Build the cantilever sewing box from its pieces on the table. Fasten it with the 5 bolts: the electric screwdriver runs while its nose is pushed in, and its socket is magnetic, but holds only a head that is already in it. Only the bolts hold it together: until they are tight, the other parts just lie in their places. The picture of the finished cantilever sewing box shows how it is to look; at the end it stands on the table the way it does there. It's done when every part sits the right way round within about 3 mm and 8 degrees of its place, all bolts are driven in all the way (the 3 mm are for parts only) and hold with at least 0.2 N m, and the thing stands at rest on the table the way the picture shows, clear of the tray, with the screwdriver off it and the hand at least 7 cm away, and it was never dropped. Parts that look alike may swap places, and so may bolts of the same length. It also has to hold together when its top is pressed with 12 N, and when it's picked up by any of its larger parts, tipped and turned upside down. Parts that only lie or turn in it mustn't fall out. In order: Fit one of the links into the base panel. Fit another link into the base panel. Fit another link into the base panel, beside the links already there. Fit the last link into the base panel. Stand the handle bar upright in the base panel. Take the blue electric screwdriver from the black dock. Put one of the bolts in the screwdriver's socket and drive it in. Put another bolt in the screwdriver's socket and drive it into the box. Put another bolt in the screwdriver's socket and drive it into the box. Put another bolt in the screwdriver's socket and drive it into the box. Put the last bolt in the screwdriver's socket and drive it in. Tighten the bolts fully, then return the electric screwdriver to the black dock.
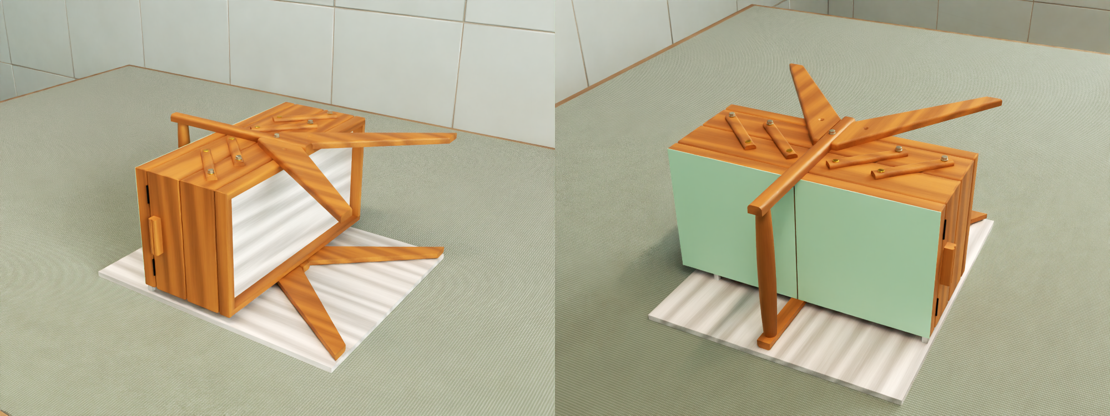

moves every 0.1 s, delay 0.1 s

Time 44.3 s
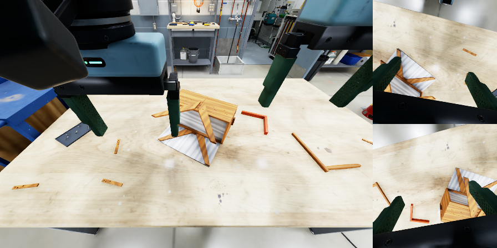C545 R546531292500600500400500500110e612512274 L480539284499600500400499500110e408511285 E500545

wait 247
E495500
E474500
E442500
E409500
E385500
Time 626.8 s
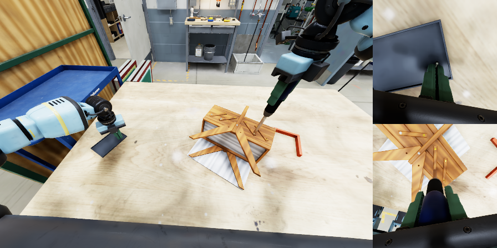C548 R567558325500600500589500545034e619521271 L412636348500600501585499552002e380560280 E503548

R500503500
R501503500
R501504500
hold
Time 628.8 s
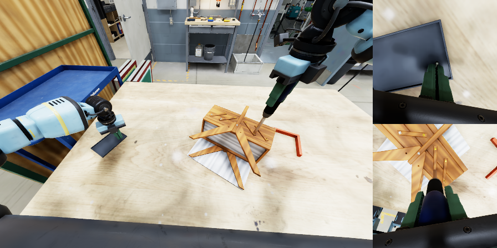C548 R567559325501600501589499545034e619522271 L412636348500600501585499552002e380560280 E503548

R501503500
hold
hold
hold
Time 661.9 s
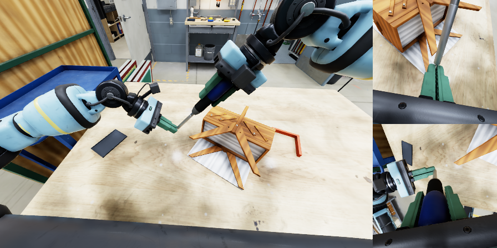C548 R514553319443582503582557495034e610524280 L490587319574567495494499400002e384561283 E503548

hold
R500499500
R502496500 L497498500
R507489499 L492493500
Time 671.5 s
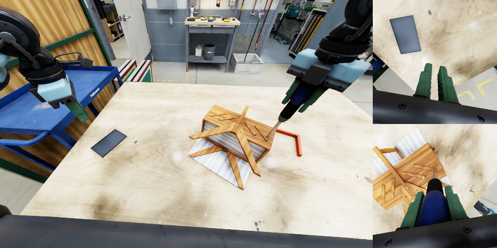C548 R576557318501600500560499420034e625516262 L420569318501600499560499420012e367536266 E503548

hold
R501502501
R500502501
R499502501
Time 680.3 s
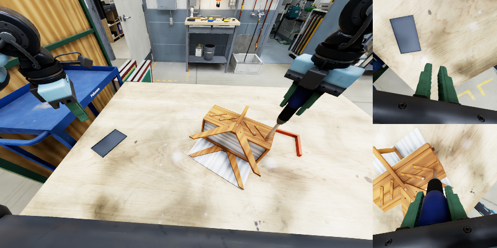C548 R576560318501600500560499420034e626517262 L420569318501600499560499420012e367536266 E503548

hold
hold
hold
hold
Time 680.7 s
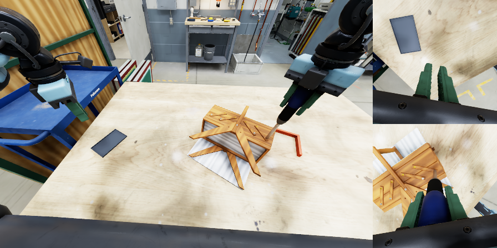C548 R576560318501600500560499420034e626517262 L420569318501600499560499420012e367536266 E503548

hold
hold
hold
hold
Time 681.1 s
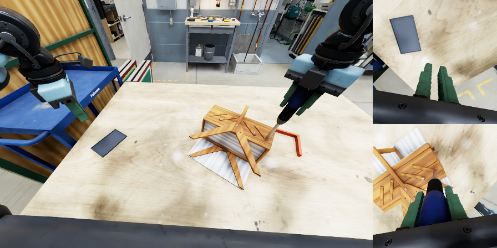C548 R576560318501600500560499420034e626517262 L420569318501600499560499420012e367536266 E503548

hold
hold
hold
hold
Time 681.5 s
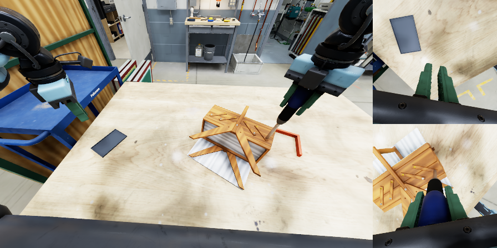C548 R576560318501600500560499420034e626517262 L420569318501600499560499420012e367536266 E503548

hold
hold
hold
hold
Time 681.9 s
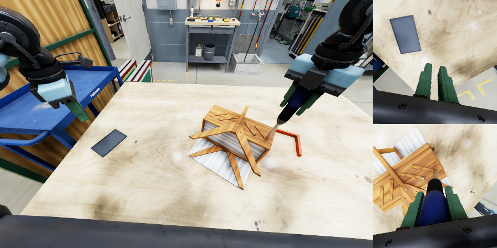C548 R576560318501600500560499420034e626517262 L420569318501600499560499420012e367536266 E503548

hold
hold
hold
hold
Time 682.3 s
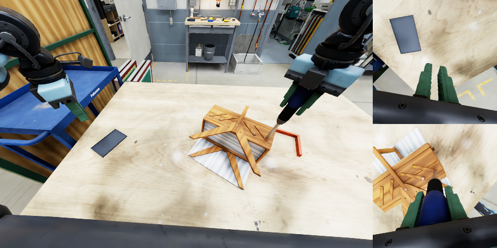C548 R576560318501600500560499420034e626517262 L420569318501600499560499420012e367536266 E503548

hold
hold
hold
hold
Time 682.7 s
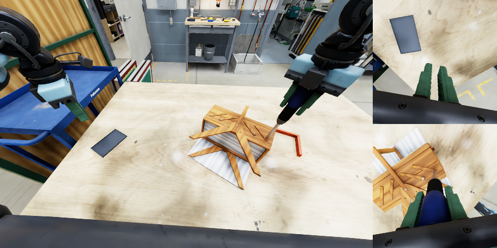C548 R576560318501600500560499420034e626517262 L420569318501600499560499420012e367536266 E503548

hold
hold
hold
hold
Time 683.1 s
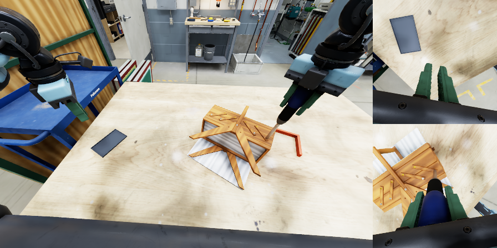C548 R576560318501600500560499420034e626517262 L420569318501600499560499420012e367536266 E503548

hold
hold
hold
hold
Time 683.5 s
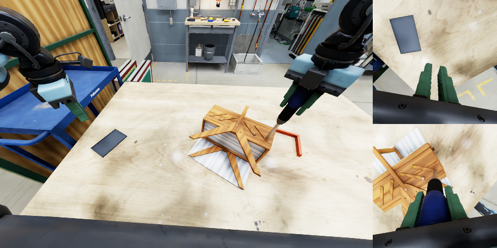C548 R576560318501600500560499420034e626517262 L420569318501600499560499420012e367536266 E503548

hold
hold
hold
hold
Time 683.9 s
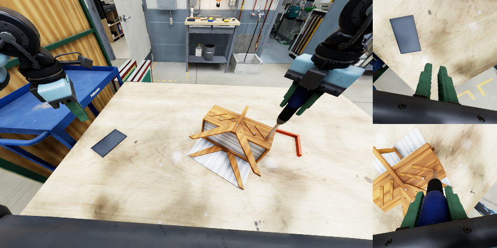C548 R576560318501600500560499420034e626517262 L420569318501600499560499420012e367536266 E503548

hold
hold
hold
hold
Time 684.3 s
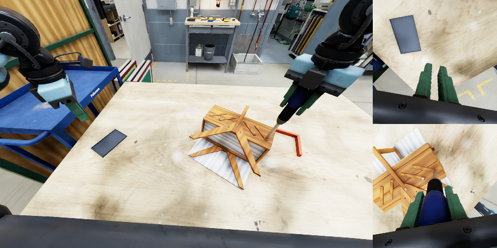C548 R576560318501600500560499420034e626517262 L420569318501600499560499420012e367536266 E503548

hold
hold
hold
hold
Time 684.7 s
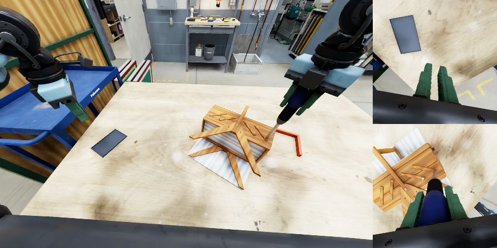C548 R576560318501600500560499420034e626517262 L420569318501600499560499420012e367536266 E503548

hold
hold
hold
hold
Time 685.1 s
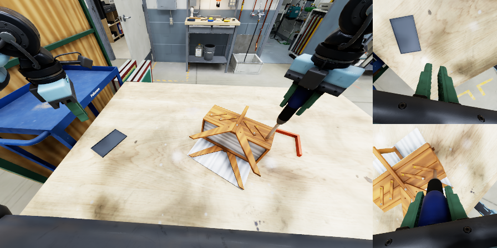C548 R576560318501600500560499420034e626517262 L420569318501600499560499420012e367536266 E503548

hold
hold
hold
hold
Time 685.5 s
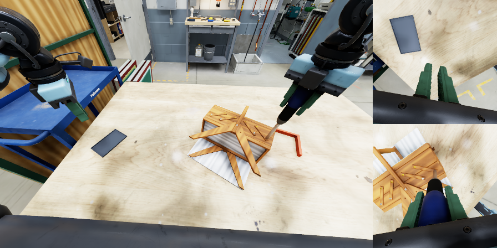C548 R576560318501600500560499420034e626517262 L420569318501600499560499420012e367536266 E503548

hold
hold
hold
hold
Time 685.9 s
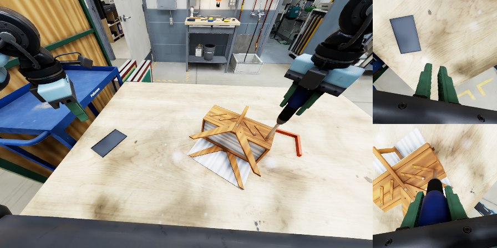C548 R576560318501600500560499420034e626517262 L420569318501600499560499420012e367536266 E503548

hold
hold
hold
hold
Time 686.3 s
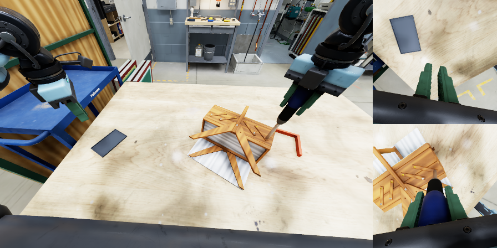C548 R576560318501600500560499420034e626517262 L420569318501600499560499420012e367536266 E503548

hold
hold
hold
hold
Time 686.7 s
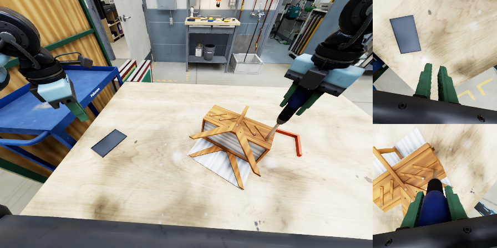C548 R576560318501600500560499420034e626517262 L420569318501600499560499420012e367536266 E503548

hold
hold
R500501501
R499493501
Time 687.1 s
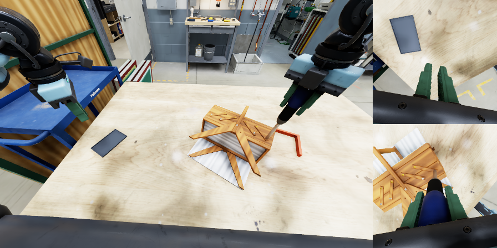C548 R576560318501600500560499420034e626517262 L420569318501600499560499420012e367536266 E503548

R494484504
R487479508
R483486510
R482500512
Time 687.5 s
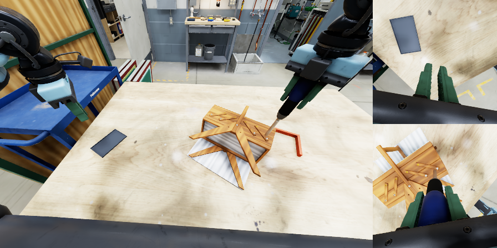C548 R573554319501600500560499420034e623515264 L420569317501600499560499420012e367536266 E503548

R486509510
R492511505
R497506502
R499502500
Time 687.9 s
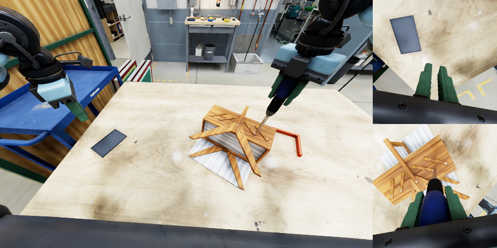C548 R567557323501600500560499420034e619515269 L420569317501600499560499420012e367536266 E503548

hold
hold
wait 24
R500500501
R499502502
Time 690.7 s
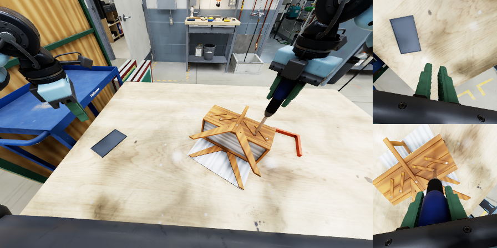C548 R567557323501600500560499420034e619515269 L420569318501600499560499420012e367536266 E503548

R498503502
R499502501
R500501500
R500502500
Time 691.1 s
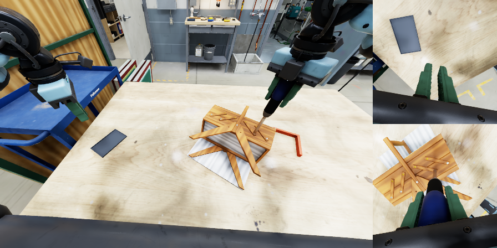C548 R566558324501600500560499420034e618515269 L420569318501600499560499420012e367536266 E503548

R499502500
hold
R499502500
R500502499
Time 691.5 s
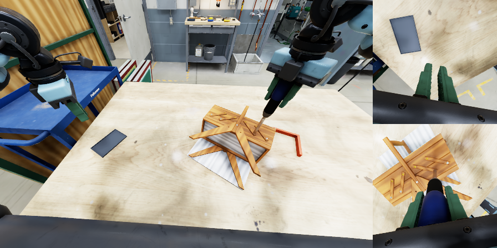C548 R566559324501600500560499420034e618515270 L420569318501600499560499420012e367536266 E503548

hold
hold
R501501500
R502501501
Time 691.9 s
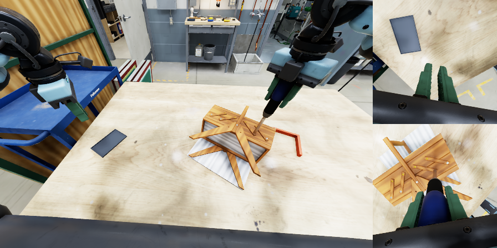C548 R566559324501600500560500420034e618515269 L420569318501600499560499420012e367536266 E503548

R501502501
hold
R499502500
R498502500
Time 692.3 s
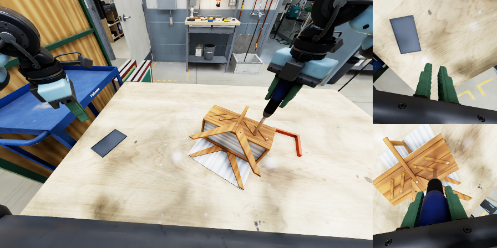C548 R567559324501600500560499420034e618516269 L420569318501600499560499420012e367536266 E503548

R499502500
R501502500e500498499
R501504500
R501507500
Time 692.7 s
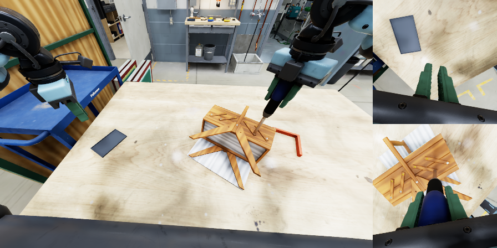C548 R566559324501600500560499420034e618515269 L420569317501600499560499420012e367536266 E503548

R501509500
R501508500
R500507499
hold
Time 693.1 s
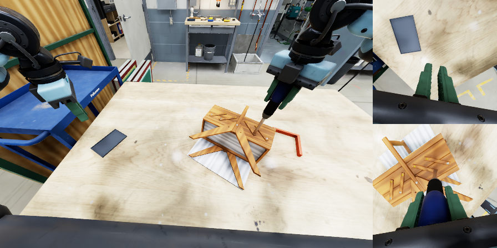C548 R567560324501600500560500420034e619515269 L420569318501600499560499420012e367536266 E503548

hold
hold
hold
hold
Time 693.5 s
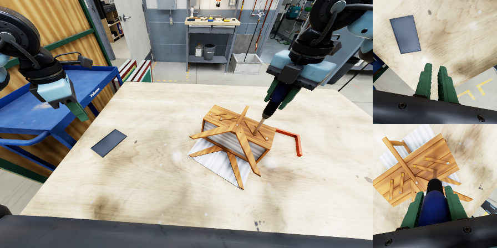C548 R566560324501600501560500420034e619515269 L420569318501600499560499420012e367536266 E503548

hold
hold
hold
hold
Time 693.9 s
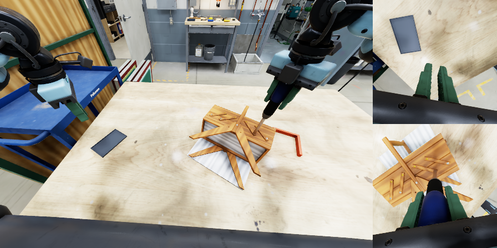C548 R567560324501600501560500420034e619515269 L420569318501600499560499420012e367536266 E503548

hold
hold
hold
hold
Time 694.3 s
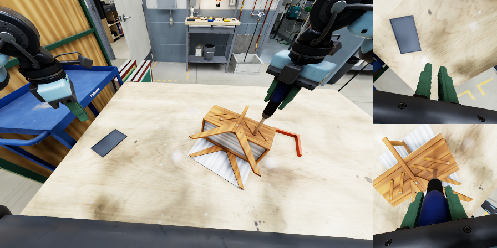C548 R567560324501600501560500420034e619515269 L420569318501600499560499420012e367536266 E503548

hold
hold
hold
hold
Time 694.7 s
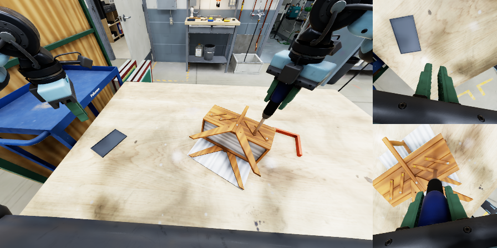C548 R567560324501600501560500420034e619515269 L420569318501600499560499420012e367536266 E503548

R500500500
R499492500
R493483504
R486474508
